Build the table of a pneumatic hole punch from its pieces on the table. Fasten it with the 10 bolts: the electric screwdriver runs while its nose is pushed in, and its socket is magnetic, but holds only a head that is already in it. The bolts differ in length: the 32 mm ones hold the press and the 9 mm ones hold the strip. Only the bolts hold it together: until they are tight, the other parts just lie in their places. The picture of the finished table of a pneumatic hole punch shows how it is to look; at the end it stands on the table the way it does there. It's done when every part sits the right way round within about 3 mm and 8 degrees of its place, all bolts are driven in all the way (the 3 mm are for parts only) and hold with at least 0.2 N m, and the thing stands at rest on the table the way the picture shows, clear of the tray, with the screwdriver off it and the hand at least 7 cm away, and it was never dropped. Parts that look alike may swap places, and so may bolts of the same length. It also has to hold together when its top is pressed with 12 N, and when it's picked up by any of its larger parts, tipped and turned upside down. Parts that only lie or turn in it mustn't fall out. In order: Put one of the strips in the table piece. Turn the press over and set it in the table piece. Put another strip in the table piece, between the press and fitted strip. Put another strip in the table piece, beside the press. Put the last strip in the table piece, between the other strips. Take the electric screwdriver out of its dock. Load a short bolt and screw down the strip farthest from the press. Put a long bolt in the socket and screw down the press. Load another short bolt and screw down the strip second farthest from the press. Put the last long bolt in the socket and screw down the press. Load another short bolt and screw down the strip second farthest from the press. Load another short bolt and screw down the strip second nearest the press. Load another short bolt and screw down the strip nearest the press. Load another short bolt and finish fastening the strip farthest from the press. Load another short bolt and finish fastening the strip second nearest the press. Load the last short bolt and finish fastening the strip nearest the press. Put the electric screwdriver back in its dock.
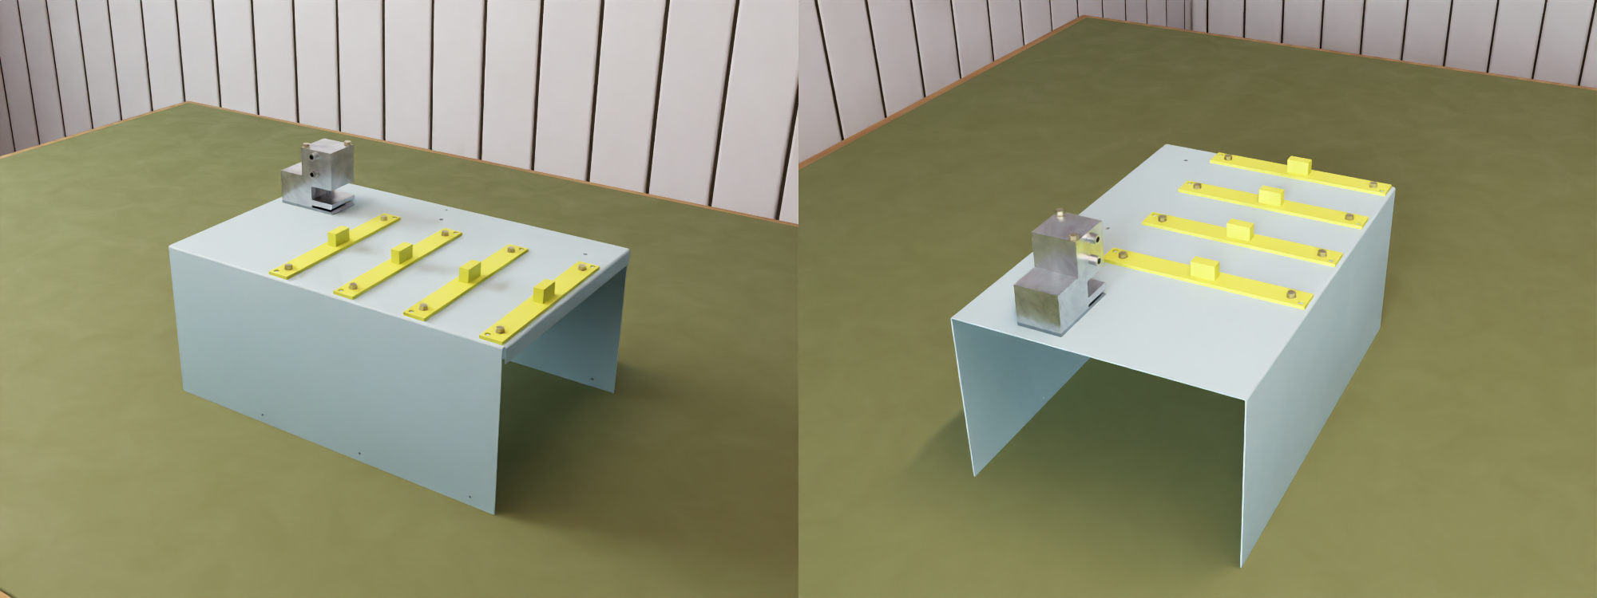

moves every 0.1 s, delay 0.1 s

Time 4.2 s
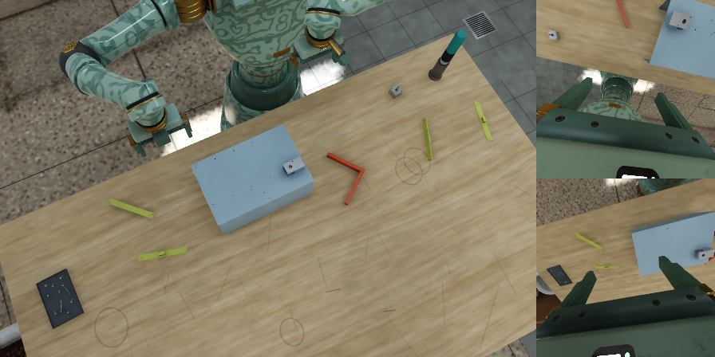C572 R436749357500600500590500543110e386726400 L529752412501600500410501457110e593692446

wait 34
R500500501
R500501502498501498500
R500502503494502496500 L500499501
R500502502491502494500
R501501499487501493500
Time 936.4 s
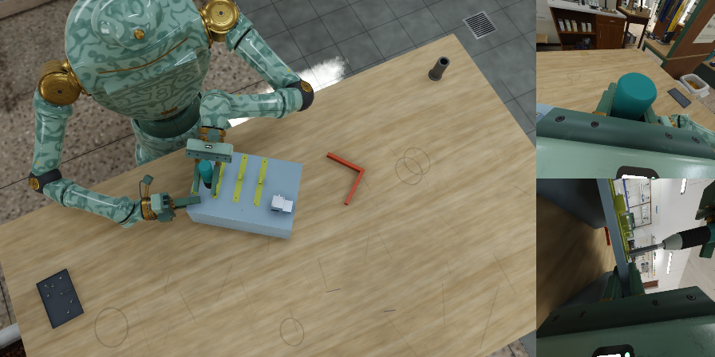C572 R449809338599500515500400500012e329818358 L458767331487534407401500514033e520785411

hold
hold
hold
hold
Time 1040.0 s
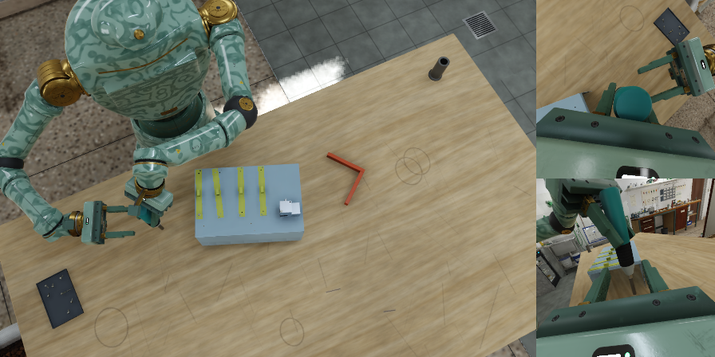C572 R408792318600502506506501400056e303806366 L419783317477589460413500550033e480762385

L500494502
L500492502
L500492501
L500492500
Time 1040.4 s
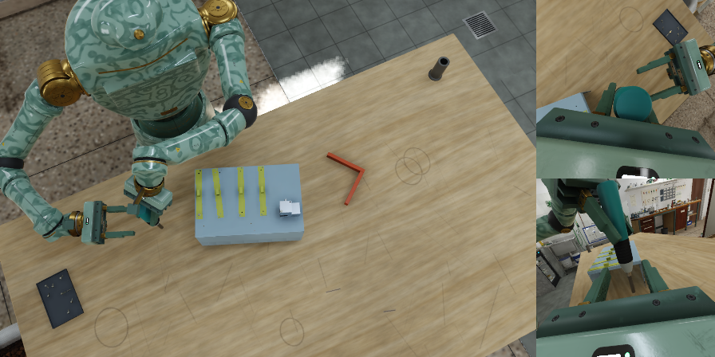C572 R408792318600502506506501400056e303806366 L419780317477589460413500550033e480760385

L500493500
L499493501
L499492501
L500492501
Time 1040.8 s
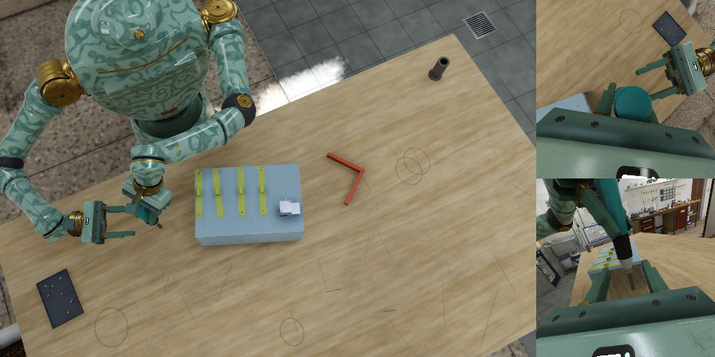C572 R408792318600502506506501400056e303806366 L419778317477589460413500550033e479759385

L500492502
L500493502
L500495501
hold
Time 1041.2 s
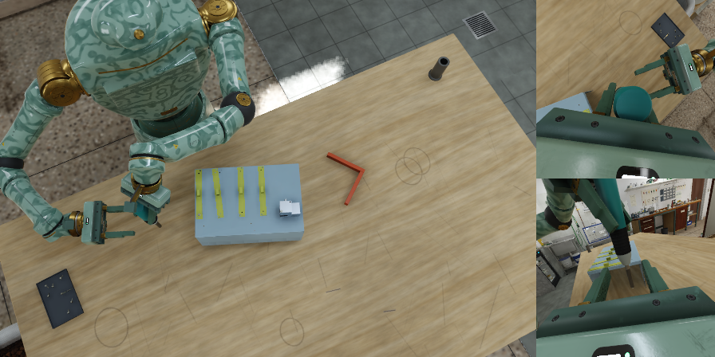C572 R408792318600502506506501400056e303806366 L419776317477589460413500550033e479757385

hold
L501498501
hold
hold
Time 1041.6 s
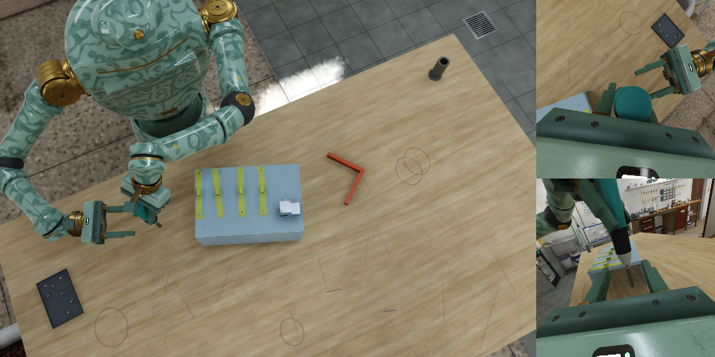C572 R408792318600502506506501400056e303806366 L419776317477589460413500550033e478757385

hold
hold
hold
hold
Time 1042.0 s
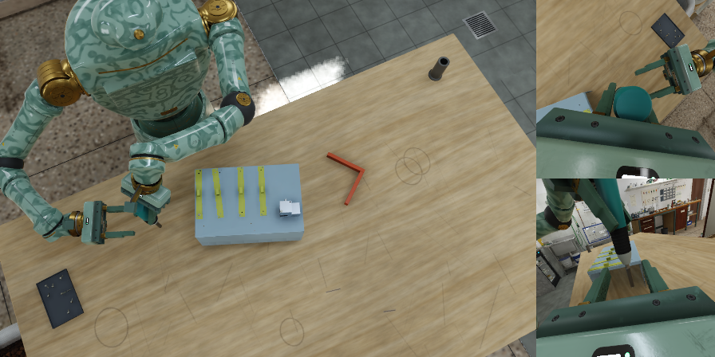C572 R408792318600502506506501400056e303806366 L419776317477589460413500550033e479757385

hold
hold
hold
hold
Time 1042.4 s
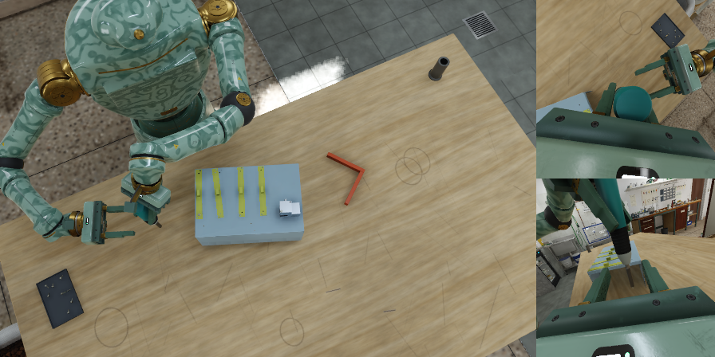C572 R408792318600502506506501400056e303806366 L419776317477589460413500550033e479757385

hold
hold
hold
hold
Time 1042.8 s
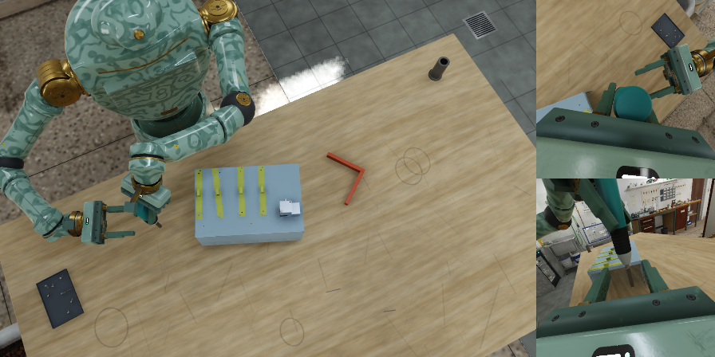C572 R408792318600502506506501400056e303806366 L419776317477589460413500550033e479757385

hold
hold
hold
hold
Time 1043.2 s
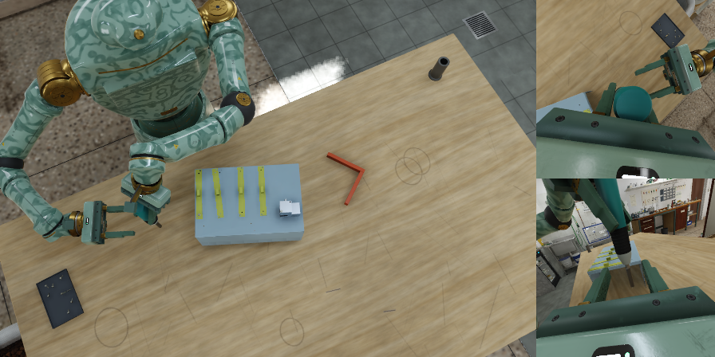C572 R408792318600502506506501400056e303806366 L419776317477589460413500550033e479757385

hold
hold
hold
hold
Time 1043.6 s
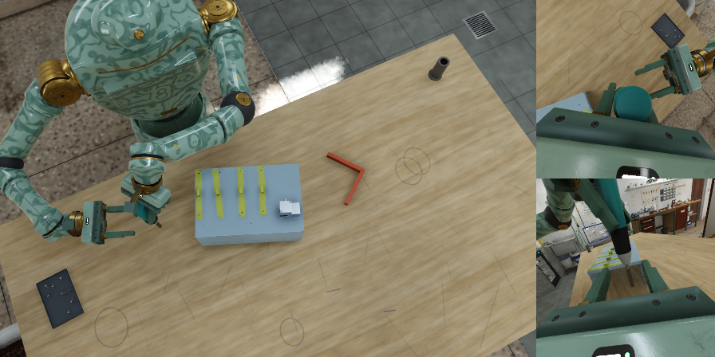C572 R408792318600502506506501400056e303806366 L419776317477589460413500550033e479757385

hold
hold
hold
hold
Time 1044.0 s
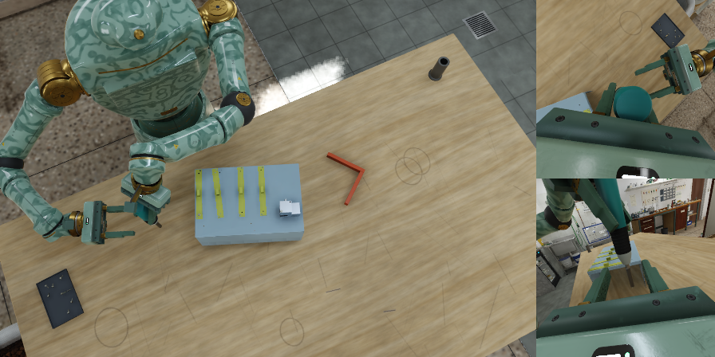C572 R408792318600502506506501400056e303806366 L419776317477589460413500550033e479757385

hold
hold
hold
hold
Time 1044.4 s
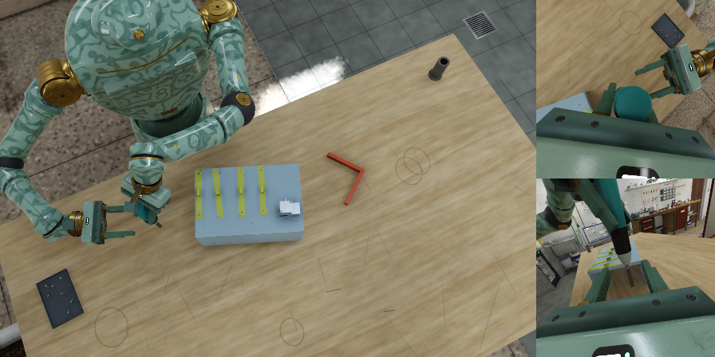C572 R408792318600502506506501400056e303806366 L419776317477589460413500550033e479757385

hold
hold
hold
hold
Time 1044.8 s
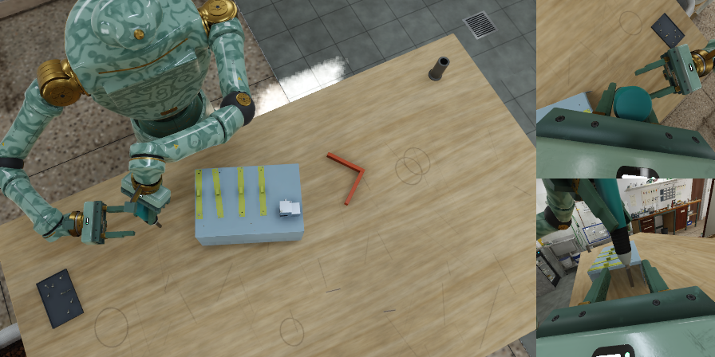C572 R408792318600502506506501400056e303806366 L419776317477589460413500550033e479757385

hold
hold
hold
hold
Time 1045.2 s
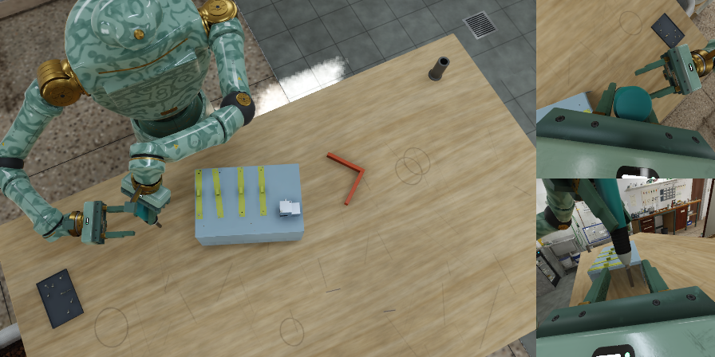C572 R408792318600502506506501400056e303806366 L419776317477589460413500550033e479757385

hold
hold
hold
hold
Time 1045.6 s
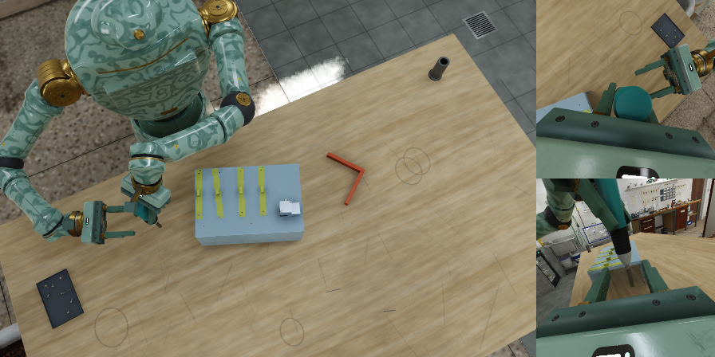C572 R408792318600502506506501400056e303806366 L419776317477589460413500550033e479757385

hold
hold
hold
hold
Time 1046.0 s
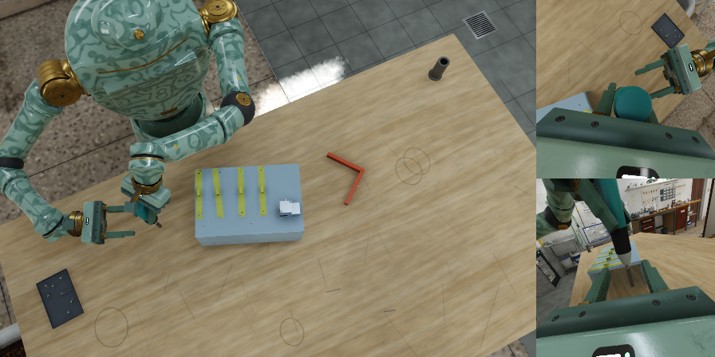C572 R408792318600502506506501400056e303806366 L419776317477589460413500550033e479757385

hold
hold
hold
hold
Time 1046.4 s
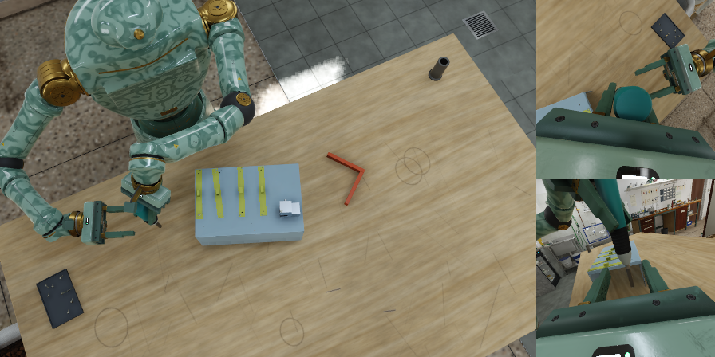C572 R408792318600502506506501400056e303806366 L419776317477589460413500550033e479757385

hold
hold
hold
hold
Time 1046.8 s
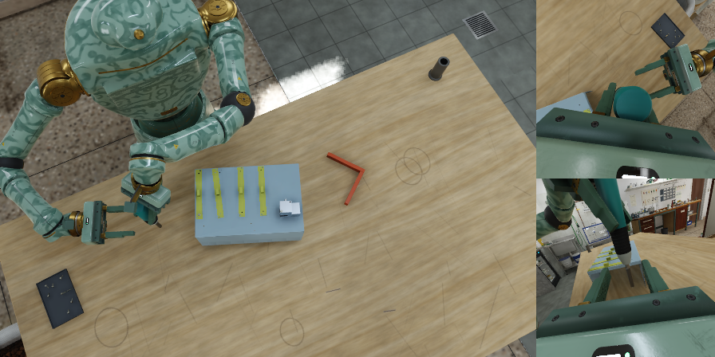C572 R408792318600502506506501400056e303806366 L419776317477589460413500550033e479757385

hold
hold
hold
hold
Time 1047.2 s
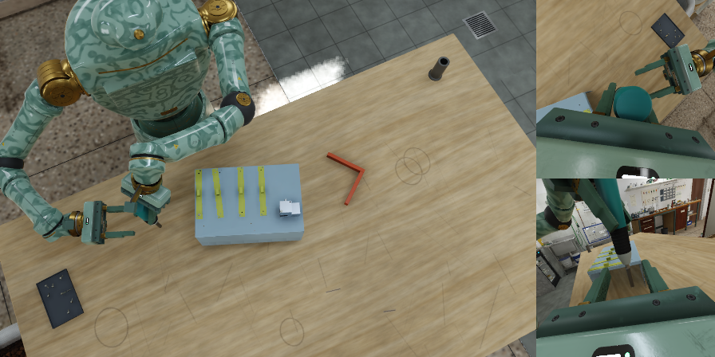C572 R408792318600502506506501400056e303806366 L419776317477589460413500550033e479757385

hold
hold
hold
hold
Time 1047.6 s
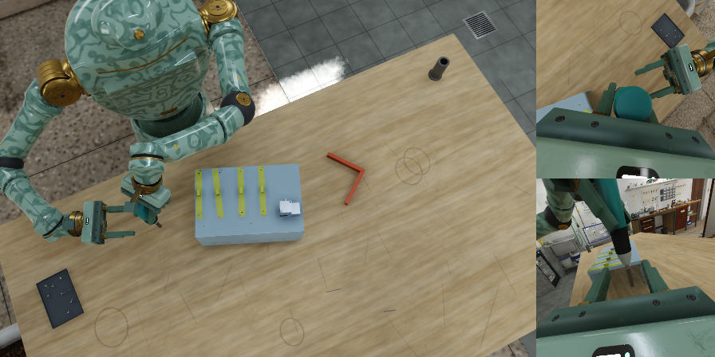C572 R408792318600502506506501400056e303806366 L419776317477589460413500550033e479757385

hold
hold
hold
hold
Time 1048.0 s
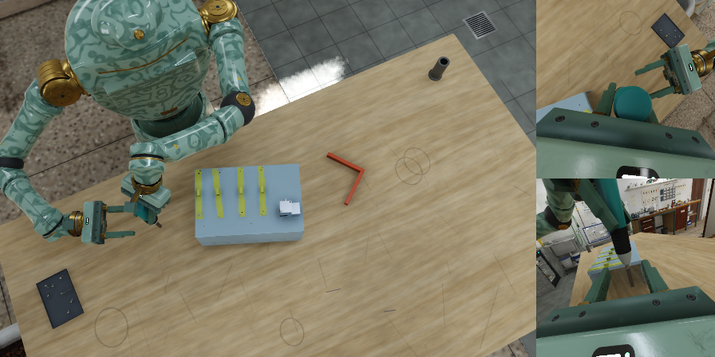C572 R408792318600502506506501400056e303806366 L419776317477589460413500550033e479757385

hold
R500501501500500500503
R500504501
R500510502500500499487
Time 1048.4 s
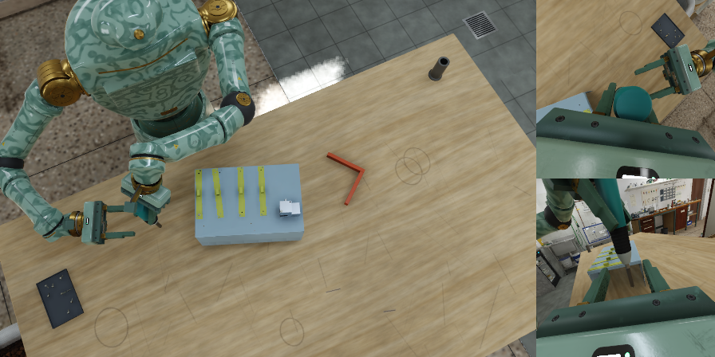C572 R408792318600502506506501400059e303806366 L419776317477589460413500550033e479757385

R501515502
R502520502499501500489
R501524501499501500500
R500527501500501499489
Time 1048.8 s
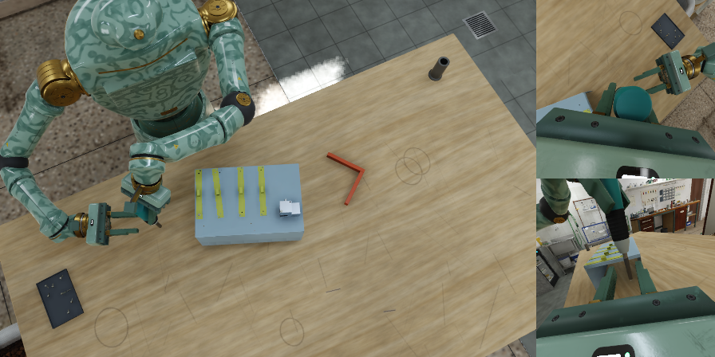C572 R408800319600502505505500400034e305810368 L419776317477589460413500550033e479757385

R501529501500501499500
R503529502499501499490
R506527503
R510521502500501500500
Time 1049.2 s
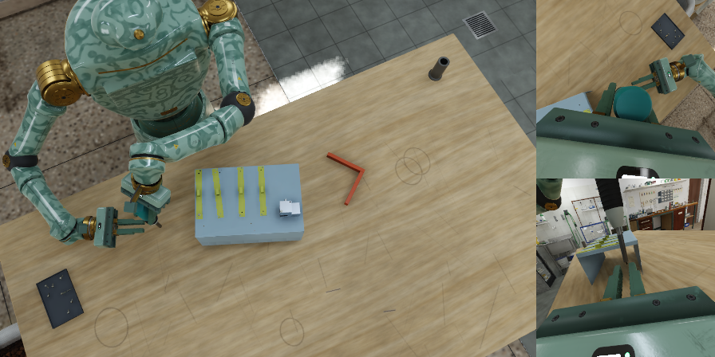C572 R410814319600500504504499400013e309818373 L419776317477589460413500550033e479757385

R515512501
R517506500500501500496
R516503500
R513502501
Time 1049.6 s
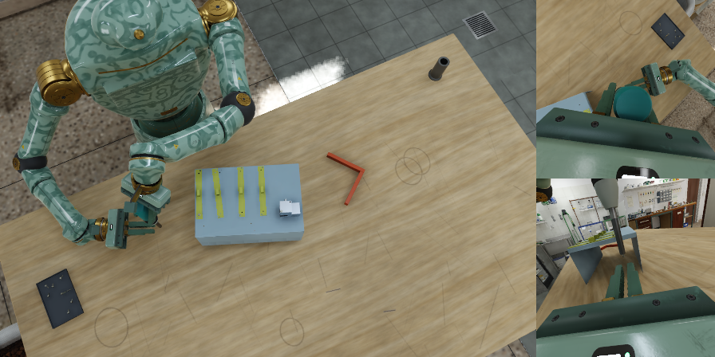C572 R416818319600499503503500400008e313821373 L419776317477589460413500550033e479757385

R510500500
R507499501
R504499501
R502500501
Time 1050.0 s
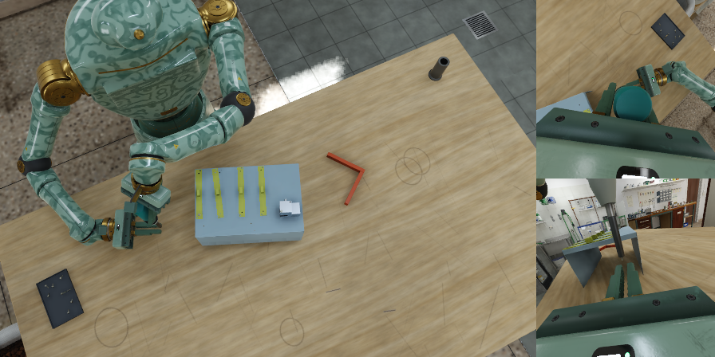C572 R420819319600499503503500400008e316822371 L419776317477589460413500550033e479757385

hold
hold
hold
hold
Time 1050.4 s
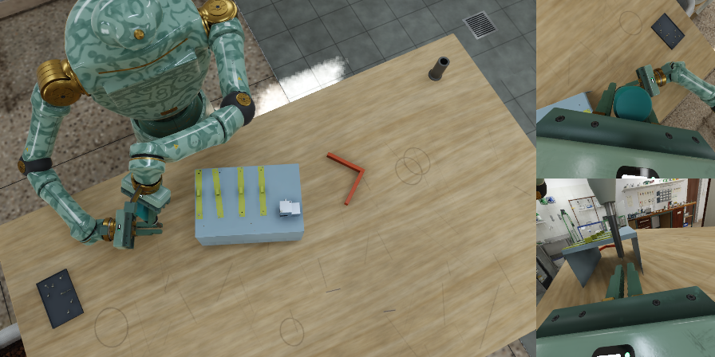C572 R420819319600499502502500400008e316823371 L419776317477589460413500550033e479757385

hold
hold
hold
hold
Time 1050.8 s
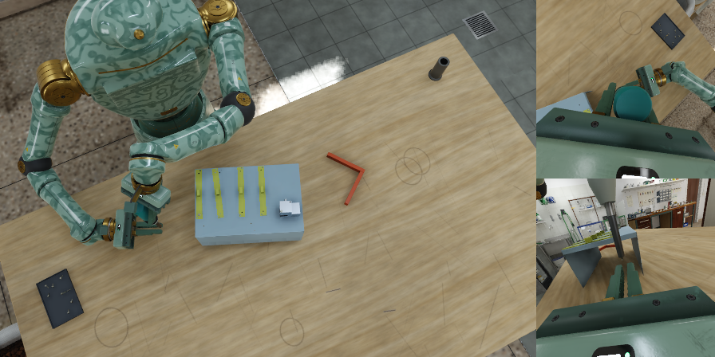C572 R420819319600499502502500400008e316823371 L419776317477589460413500550033e479757385

hold
hold
hold
hold
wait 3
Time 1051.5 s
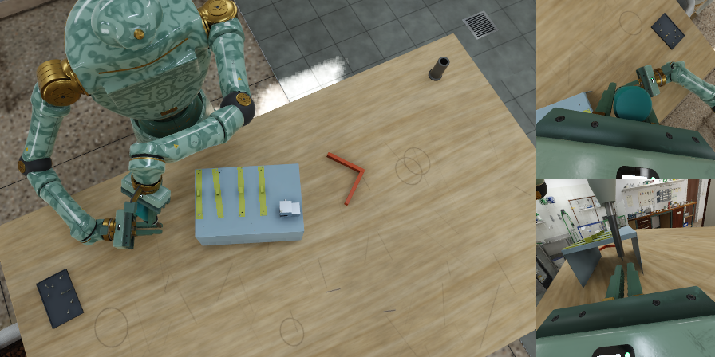C572 R420819319600499502502500400008e316823371 L419776317477589460413500550033e479757385

hold
hold
hold
hold
hold
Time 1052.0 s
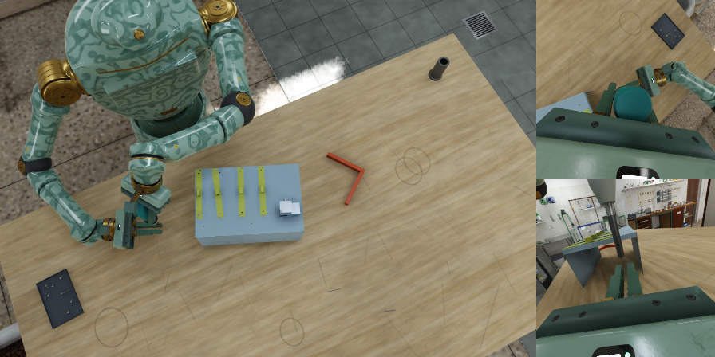C572 R420819319600499502502500400008e316823371 L419776317477589460413500550033e479757385

hold
hold
hold
hold
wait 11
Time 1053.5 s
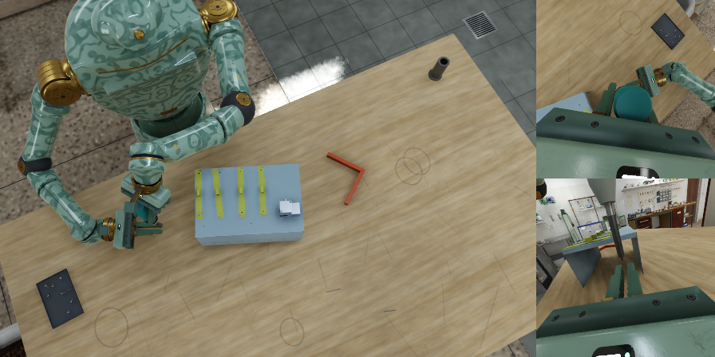C572 R420819319600499502502500400008e316823371 L419776317477589460413500550033e479757385

hold
hold
hold
hold
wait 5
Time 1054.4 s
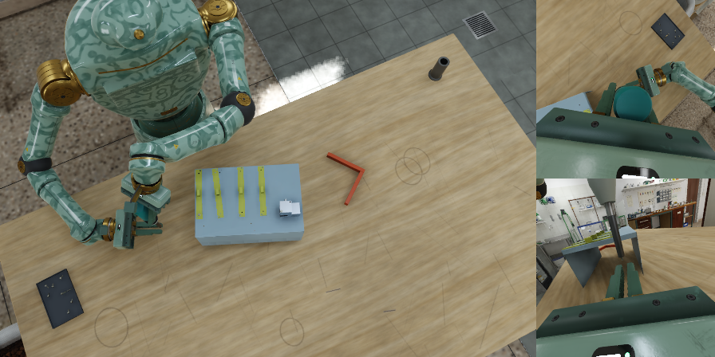C572 R420819319600499502502500400008e316823371 L419776317477589460413500550033e479757385

hold
hold
hold
hold
hold
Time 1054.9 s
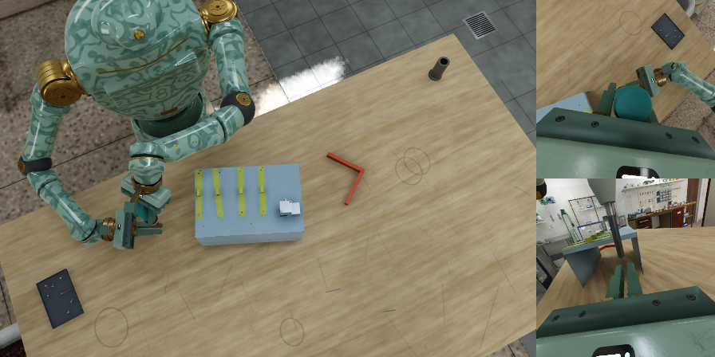C572 R420819319600499502502500400008e316823371 L419776317477589460413500550033e479757385

hold
hold
hold
hold
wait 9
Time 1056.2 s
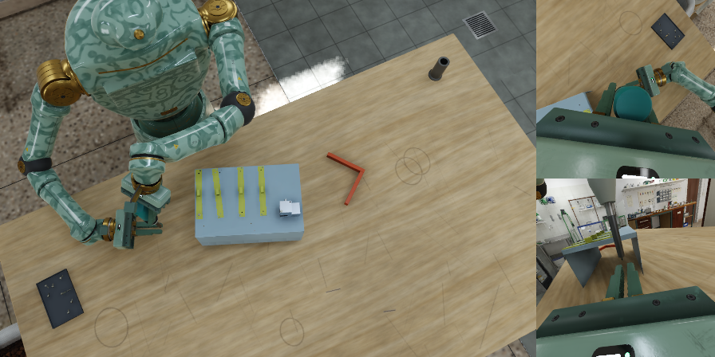C572 R420819319600499502502500400008e316823371 L419776317477589460413500550033e479757385

hold
hold
hold
hold
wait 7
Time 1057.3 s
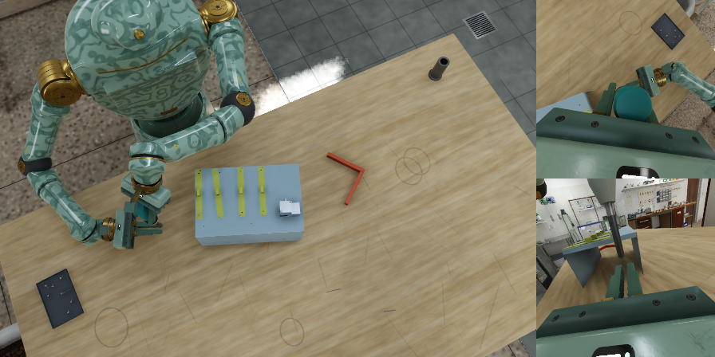C572 R420819319600499502502500400008e316823371 L419776317477589460413500550033e479757385

hold
hold
hold
R502497501
R504496501
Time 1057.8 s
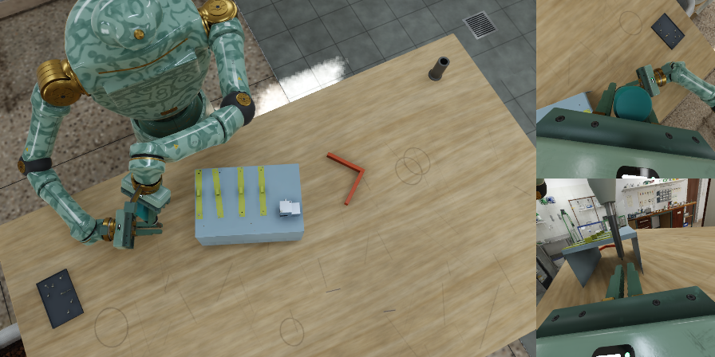C572 R420819319600499502502500400008e316823371 L419776317477589460413500550033e479757385

R503495501
R501494501
R500494501
R501495501
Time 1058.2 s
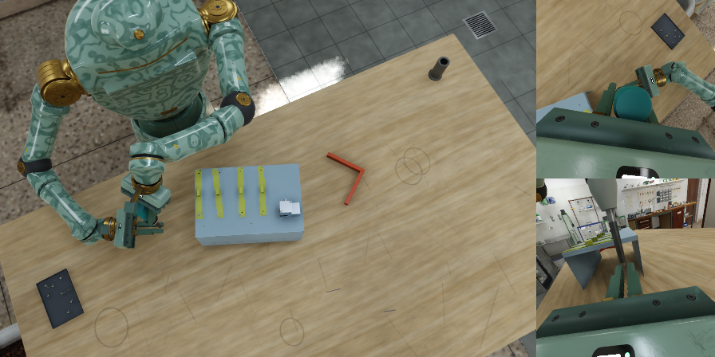C572 R421817319600500502502500400008e316822370 L419776317477589460413500550033e479757385

hold
R500498501
hold
hold
hold
